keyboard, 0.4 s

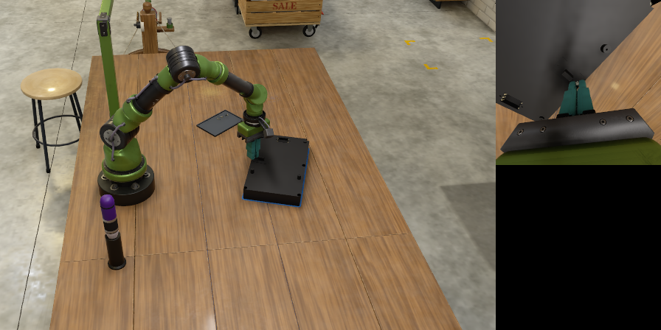R 47 1086 1474, 0 100 0, -76 0 -65, 6. Camera 1902, 2 61 79, 100 -3 0

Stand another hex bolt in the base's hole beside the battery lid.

> f1 z15
